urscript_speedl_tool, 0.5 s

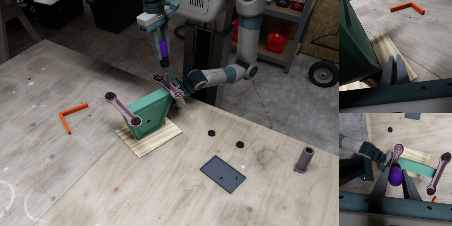R -22 624 944, 14 99 -2, -69 9 -72, 33. L -87 954 967, -79 56 -24, -29 0 96, 8. Base. Camera 976, 0 70 72, 100 0 0

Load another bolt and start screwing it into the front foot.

speedl(in_tool([0.000, 0.000, 0.000, 0.00, 0.00, 0.00]), a=5) # right
rq_move(253) # right
speedl(in_tool([0.000, 0.000, 0.000, 0.00, 0.00, 0.00]), a=5) # left
rq_move(237) # left
set_base([0.000, 0.000, 0.000])
